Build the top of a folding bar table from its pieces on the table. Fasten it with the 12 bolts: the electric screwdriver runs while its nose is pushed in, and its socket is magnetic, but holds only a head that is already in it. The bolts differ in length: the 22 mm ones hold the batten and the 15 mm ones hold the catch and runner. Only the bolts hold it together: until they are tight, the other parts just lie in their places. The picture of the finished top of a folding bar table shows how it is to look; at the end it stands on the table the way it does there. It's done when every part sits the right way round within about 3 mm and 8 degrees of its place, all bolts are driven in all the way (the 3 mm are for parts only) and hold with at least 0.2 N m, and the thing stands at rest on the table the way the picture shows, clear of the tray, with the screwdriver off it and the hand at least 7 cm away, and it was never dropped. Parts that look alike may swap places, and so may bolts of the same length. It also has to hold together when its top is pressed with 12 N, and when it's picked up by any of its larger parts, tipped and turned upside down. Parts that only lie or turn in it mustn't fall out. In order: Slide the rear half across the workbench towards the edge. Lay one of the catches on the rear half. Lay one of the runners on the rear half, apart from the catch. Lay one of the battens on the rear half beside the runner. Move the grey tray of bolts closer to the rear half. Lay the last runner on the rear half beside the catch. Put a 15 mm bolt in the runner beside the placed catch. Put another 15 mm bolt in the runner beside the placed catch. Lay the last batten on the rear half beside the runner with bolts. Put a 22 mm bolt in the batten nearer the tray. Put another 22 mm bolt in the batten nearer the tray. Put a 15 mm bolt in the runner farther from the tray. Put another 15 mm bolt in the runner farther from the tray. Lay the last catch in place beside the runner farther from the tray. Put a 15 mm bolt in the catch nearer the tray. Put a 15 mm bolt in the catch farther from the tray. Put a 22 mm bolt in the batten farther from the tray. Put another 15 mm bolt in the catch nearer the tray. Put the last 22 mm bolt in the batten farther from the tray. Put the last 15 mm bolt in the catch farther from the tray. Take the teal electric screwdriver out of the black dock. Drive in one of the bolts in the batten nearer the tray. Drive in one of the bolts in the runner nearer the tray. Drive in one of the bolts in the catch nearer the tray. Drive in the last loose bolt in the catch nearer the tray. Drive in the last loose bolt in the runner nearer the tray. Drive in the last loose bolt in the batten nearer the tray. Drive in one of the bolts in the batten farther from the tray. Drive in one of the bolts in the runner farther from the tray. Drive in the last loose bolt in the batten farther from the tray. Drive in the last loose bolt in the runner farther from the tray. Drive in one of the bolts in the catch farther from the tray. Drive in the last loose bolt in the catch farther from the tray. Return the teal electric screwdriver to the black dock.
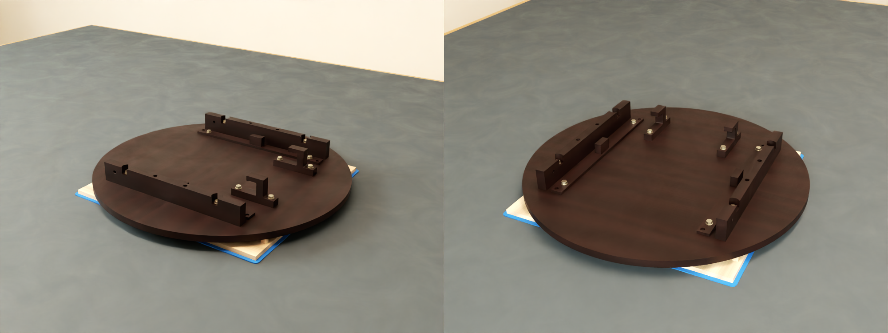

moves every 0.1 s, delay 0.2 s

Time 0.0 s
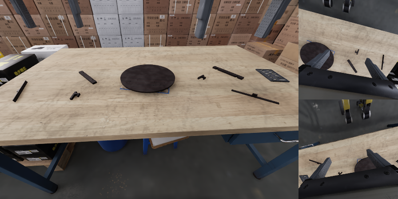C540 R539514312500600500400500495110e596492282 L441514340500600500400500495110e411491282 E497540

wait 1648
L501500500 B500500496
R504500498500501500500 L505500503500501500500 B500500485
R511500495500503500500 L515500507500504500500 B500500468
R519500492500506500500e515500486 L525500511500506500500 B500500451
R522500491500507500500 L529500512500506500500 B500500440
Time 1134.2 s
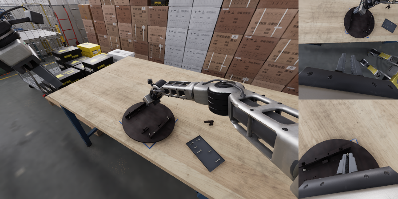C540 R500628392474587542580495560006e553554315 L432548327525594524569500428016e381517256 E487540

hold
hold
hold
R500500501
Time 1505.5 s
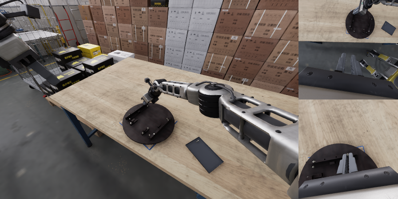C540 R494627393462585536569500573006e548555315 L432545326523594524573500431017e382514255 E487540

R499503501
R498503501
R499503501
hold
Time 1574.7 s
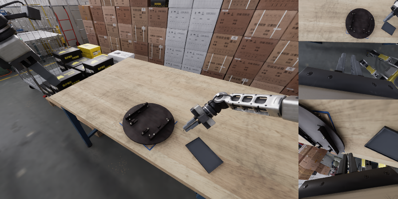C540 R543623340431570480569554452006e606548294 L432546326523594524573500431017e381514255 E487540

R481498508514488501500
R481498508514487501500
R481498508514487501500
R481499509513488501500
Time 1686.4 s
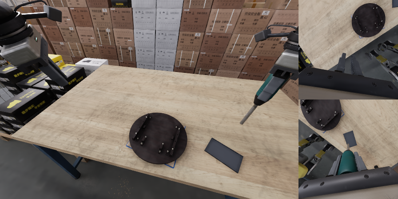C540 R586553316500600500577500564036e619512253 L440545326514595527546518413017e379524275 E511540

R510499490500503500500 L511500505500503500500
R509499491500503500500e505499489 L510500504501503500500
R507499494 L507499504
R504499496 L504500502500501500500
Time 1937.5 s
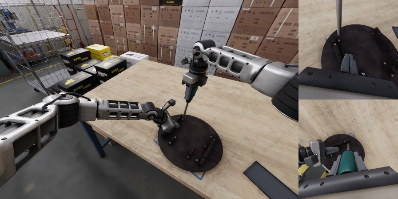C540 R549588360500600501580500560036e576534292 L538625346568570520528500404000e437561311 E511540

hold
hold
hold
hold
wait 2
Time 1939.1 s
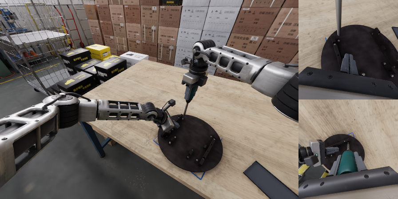C540 R549588360500600501580500560036e576534292 L538625346569570520528501404000e437561311 E511540

hold
hold
hold
hold
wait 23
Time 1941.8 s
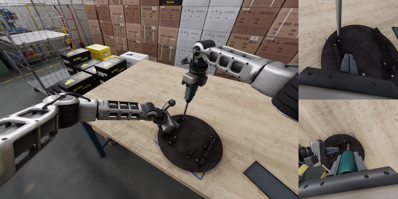C540 R549588360500600501580500560036e576534292 L538625346569570520528501404000e437561311 E511540

hold
hold
hold
hold
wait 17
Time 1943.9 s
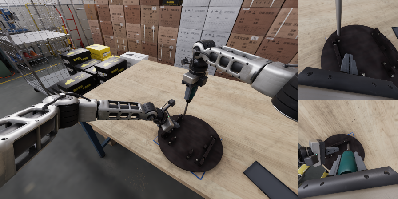C540 R549588360500600501580500560036e576534292 L538625346569570520528501404000e437561311 E511540

hold
hold
hold
hold
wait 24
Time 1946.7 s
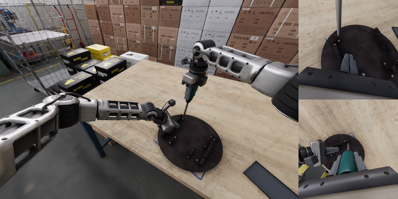C540 R549588360500600501580500560036e576534292 L538625346569570520528501404000e437561311 E511540

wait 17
R500501500
R500504500
R500507500
R500509501
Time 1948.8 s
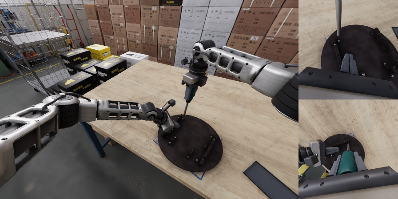C540 R549589360500600501580500560036e576535292 L538625346569570520528501404000e437561311 E511540

R500510501
R500510501
R500509500
R500507500
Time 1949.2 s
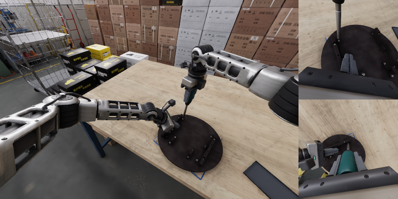C540 R549594360500600501580500560036e575537292 L538625346569570520528501404000e437561311 E511540

R500504500
R500503500
R499502501
hold
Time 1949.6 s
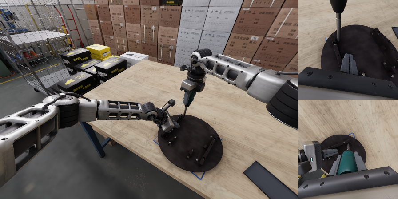C540 R549596360500600501580500560036e575538292 L538625346569570520528501404000e437561311 E511540

R500502500 L499504500
hold
hold
hold
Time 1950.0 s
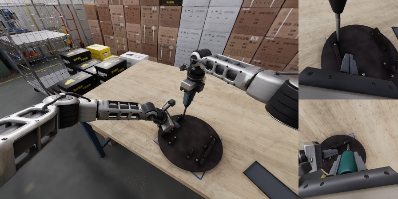C540 R549596360500600501580499560036e575538292 L538625346569570520528501404000e437561311 E511540

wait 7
R500503500
R500504500
R501505500
R501506500
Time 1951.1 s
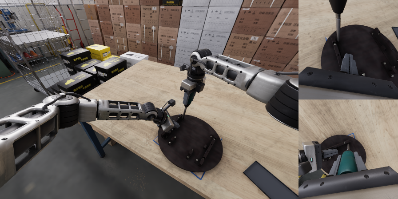C540 R549596360500600501580499560036e575538292 L538625346569570520528501404000e437561311 E511540

hold
R501505500
R500505500
R500506500
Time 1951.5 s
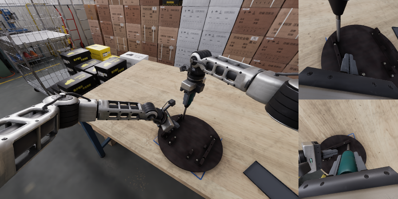C540 R549597360500600501580500560036e575539292 L538625346569570520528501404000e438561311 E511540

hold
hold
R501506500
hold
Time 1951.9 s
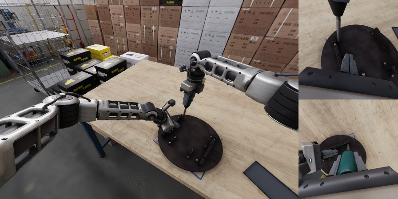C540 R549597360500600501580499560036e575539292 L538625346569570520528501404000e438561312 E511540

hold
hold
hold
R500506500
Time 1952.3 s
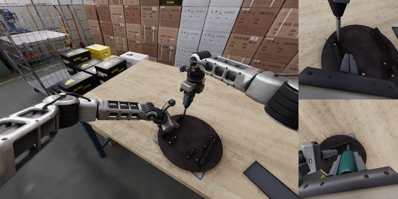C540 R549598360500600501580499560036e575539292 L538625346569570520528501404000e438561312 E511540

hold
hold
R501505500499500501500
R501506500
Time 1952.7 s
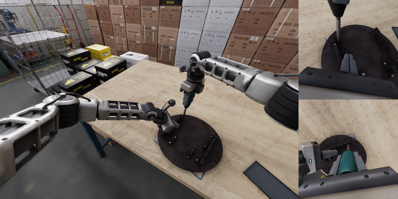C540 R549598360500600501580499560036e575539292 L538625346569570520528501404000e438561312 E511540

R500506500
R500506500
hold
R500506500
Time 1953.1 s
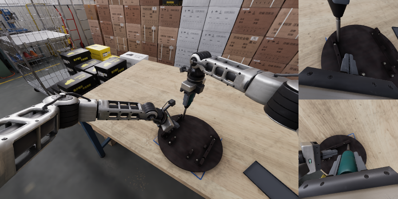C540 R549598360499600501580500561036e575539292 L538625346569570520528501404000e438561312 E511540

hold
hold
R500506500
hold
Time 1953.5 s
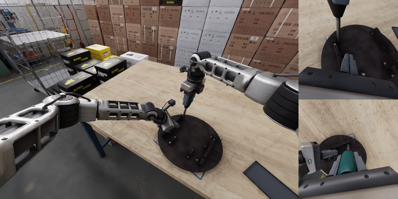C540 R549598360499600501580500561036e575539292 L538625346569570520528501404000e438561312 E511540

R500506500
hold
hold
R500506500
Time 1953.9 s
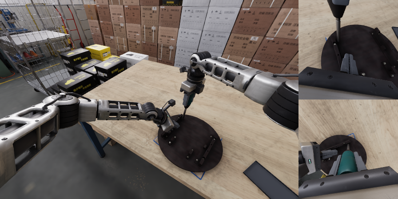C540 R549598360499600501580500561036e574539292 L538625346569570520528501404000e438561312 E511540

hold
hold
R500506500
hold
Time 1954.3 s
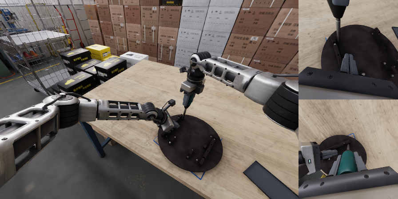C540 R549598360499600501580500561036e574540292 L538625346569570520528501404000e438561312 E511540

hold
R500506500
hold
R500506500
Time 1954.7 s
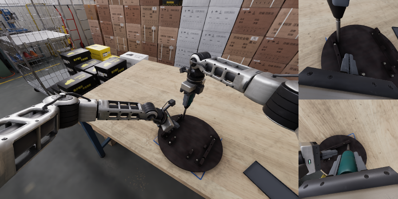C540 R549599360499600501580500561036e574540292 L538625346569570520528501404000e438561312 E511540

hold
R500506500
hold
R500506500
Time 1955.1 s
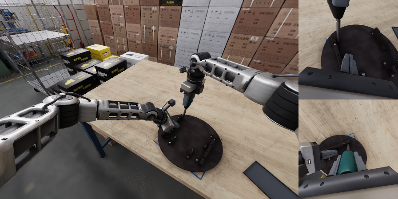C540 R549599360499600501580500561036e574540293 L538625346569570520528501404000e438561312 E511540

R500507500
hold
hold
hold
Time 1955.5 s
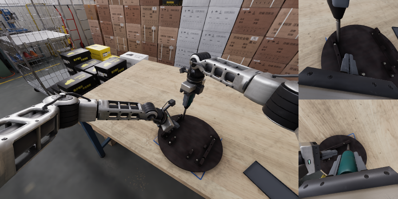C540 R549599360499600501580500561036e574540293 L538625346569570520528501404000e438561312 E511540

hold
hold
hold
hold
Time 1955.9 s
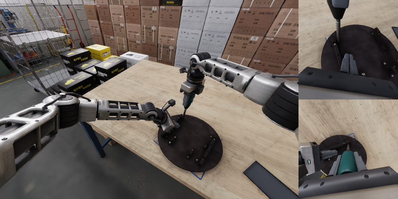C540 R549599360499600501580500561036e574540293 L538625346569570520528501404000e438561312 E511540

hold
hold
hold
hold
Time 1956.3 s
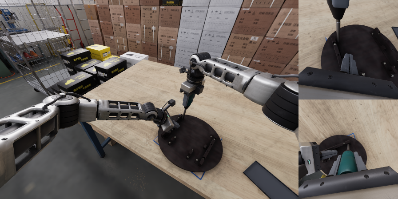C540 R549599360499600501580500561036e574540293 L538625346569570520528501404000e438561312 E511540

hold
hold
hold
hold
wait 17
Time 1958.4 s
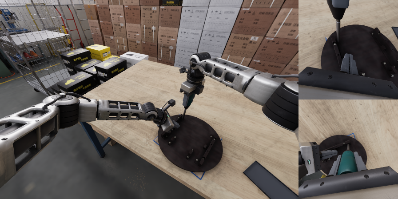C540 R549599360499600501580500561036e574540293 L538625346569570520528501404000e438561312 E511540

hold
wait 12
R500505500 L499502500
R500502500 L498500499
R501497500 L498496500
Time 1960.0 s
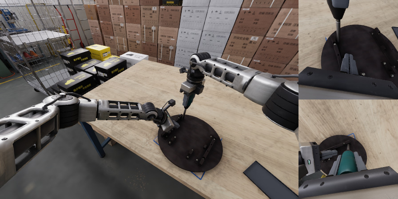C540 R549599360499600501580500561036e574540293 L538625346568570520528501404000e437561312 E511540

R501492499 L499490501
R500487499 L497486500
R499480498 L494484497
R495480495 L487482496
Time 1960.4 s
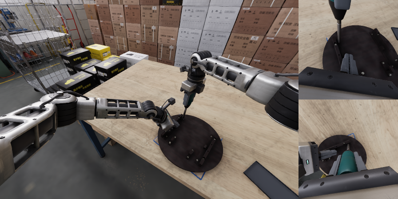C540 R549596360499600501580501560036e575538292 L537622346568571520528500404000e435559312 E511540

R491483492 L481479495e477485500
R483486486 L475474493
R475488479 L471471491
R470491474 L469468490
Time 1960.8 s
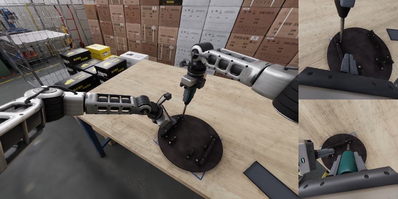C540 R545589356499600500580500560036e578535291 L529612344568571520528500404000e426553312 E511540

R469494471500500500500e507495498 L468464490
R470497471 L467462492e465476488
R472498473 L467462493
R476499478 L468462495
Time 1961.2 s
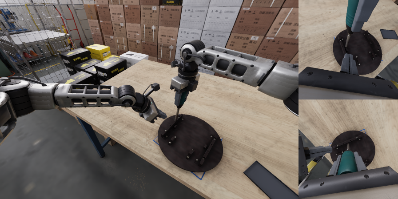C540 R532586344499600501580500560036e581533290 L515596340568570521528501404000e410544307 E511540

R481503483 L469462496
R487505489 L469460499
R493504494 L470458501
R497502498 L472457504
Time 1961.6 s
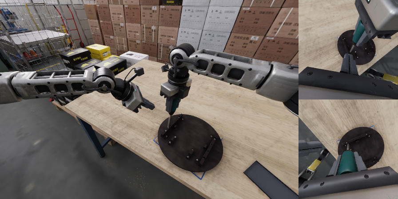C540 R523587337499600501580500560036e580533291 L501580339568570521528501404000e397536300 E511540

L475458506
L477459508e490485489
L479459509
L480462509
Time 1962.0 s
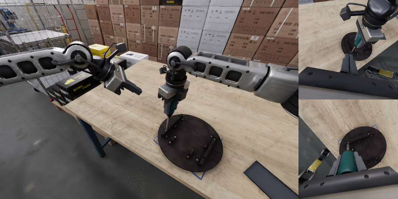C540 R523588336499600500580500560036e579534291 L490562341568571520528500404000e391531293 E511540

L482467508
L485472507
L488478505
L492486504
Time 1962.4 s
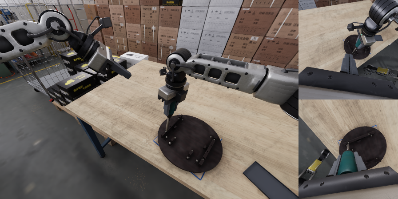C540 R523589336499600500580500560036e579535291 L482548344568571520528500404000e389528291 E511540

L495492504
hold
hold
L500500500
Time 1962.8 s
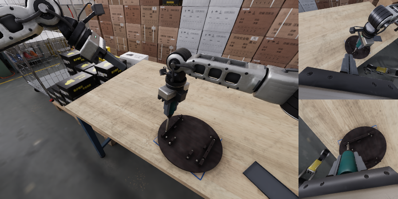C540 R523589336499600500580500560036e579535291 L479544346568571520528500404000e389527291 E511540

hold
hold
hold
R500499499
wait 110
R499500501
R498503504
R498506504
R498506502
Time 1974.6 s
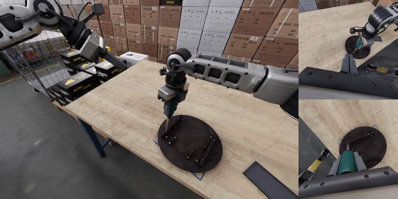C540 R522590337499600500580500560036e579535291 L479544346568571520528500404000e389527291 E511540

R499504501
R500502500
R500502500
R500503500
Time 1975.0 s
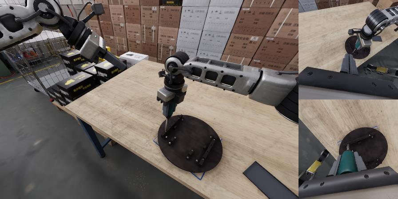C540 R522592338499600500580500560036e578536291 L479544346568571520528500404000e389527291 E511540

R500503500
R500503500
R500503500
R500503499
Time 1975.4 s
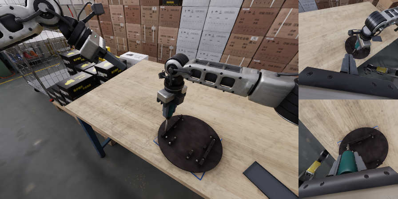C540 R522594338499600501580500560036e578537291 L479544346568571520528500404000e389527291 E511540

R500503500
R500504500
R500505500 L500500500
hold
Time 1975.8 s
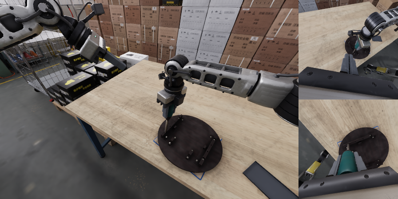C540 R522595338499600501580500560036e578537291 L479544346568571520528500404000e389527291 E511540

R500505500
hold
R500505500
R500505499
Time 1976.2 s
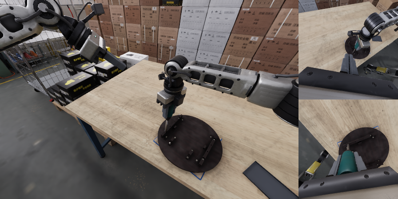C540 R522595338499600501580500560036e578538292 L479544346568571520528500404000e389527291 E511540

hold
R501506500500500500500
hold
hold
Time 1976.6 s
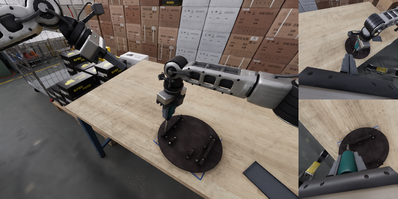C540 R522595338499600501580500560036e578538292 L479544346568571520528500404000e389527291 E511540

hold
hold
hold
hold
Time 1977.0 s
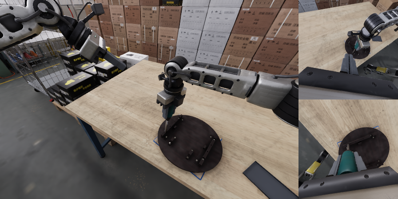C540 R522595338499600501580500560036e578538292 L479544346568571520528500404000e389527291 E511540

R500505500
hold
hold
R501505500
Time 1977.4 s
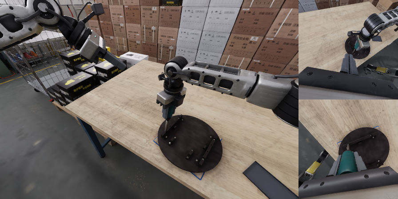C540 R522596338500600501580500560036e577538292 L479544346568571520528500404000e389527291 E511540

hold
R501506500
hold
hold
